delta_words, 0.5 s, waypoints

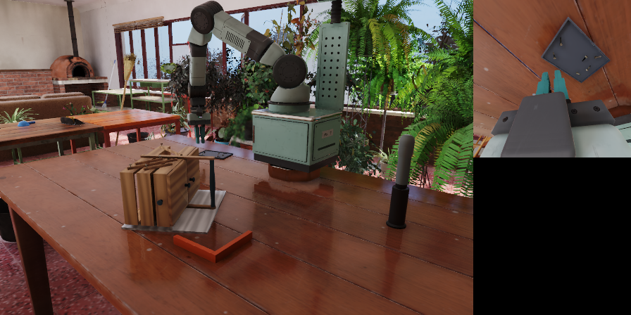R -165 331 1480, 4 100 -9, 94 0 34, 12. Camera 1165, 0 27 96, 100 1 0

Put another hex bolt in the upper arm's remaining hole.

R right 16 down 46 away 38 tipaway 5 tipleft 2
